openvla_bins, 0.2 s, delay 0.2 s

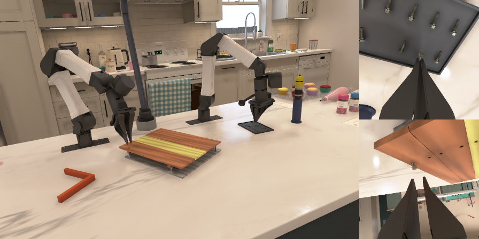R -190 79 924, 42 83 -36, 85 -22 48, 11. L 365 1 1199, 17 92 35, -44 -25 86, 2. Camera 412, -7 -95 -30

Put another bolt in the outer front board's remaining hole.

150 116 135 125 99 115 38 110 134 110 117 134 146 0
